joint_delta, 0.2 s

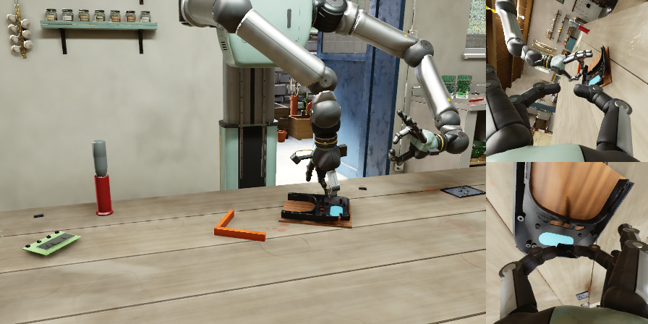R joints 87 -1 -129 72 -45 21 -6, 489 47 833, -19 16 -97, -98 6 21, 21, tips 0 -23 129, 23 83 143, 0 16 130, -23 82 143. L joints 42 63 -91 70 4 82 64, 441 281 932, 0 -100 0, -33 0 -95, 18, tips 0 19 129, 23 -102 129, 0 -17 130, -23 -103 129. Torso joints 826. Base. Camera 1482 -482 1211, -93 27 -26, 28 96 0

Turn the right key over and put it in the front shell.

R477431499409416521479485t500504498i500500500m500495497r500500500 L500500500501500499500501t500500500i500501501m500500501r500500500
